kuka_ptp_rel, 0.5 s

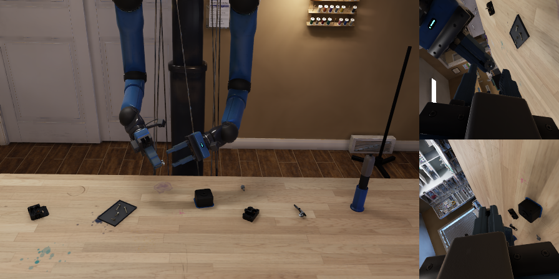R joints -4 -21 110 47 -38 52, 471 -88 155, 75 50 -42, -49 0 -87, 5. L joints -12 -12 97 75 -53 155, 444 -34 161, 42 -88 -25, 36 41 -84, 39. Torso joints 737. Base. Camera 1616 54 877, -88 3 -48, 2 100 3

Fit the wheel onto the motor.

R: PTP_REL {A1 -0.04, A2 -0.04, A3 0.05, A4 -0.04, A5 0.04, A6 0.04}
R: GRIP(0.5)
L: PTP_REL {A1 -3.91, A2 2.65, A3 -3.35, A4 -0.36, A5 3.74, A6 1.30}
L: GRIP(29.9)
